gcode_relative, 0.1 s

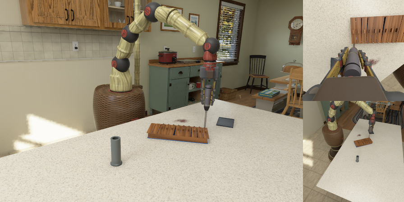R 698 104 184, 0 3 -100, -78 -63 -2, 32. Base. Camera 1313 -823 474, -72 63 -27, 66 76 2

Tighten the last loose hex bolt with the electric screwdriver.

G91 G1 X0.0 Y0.0 Z0.0 A0.0 B0.0 C0.0 S0.0
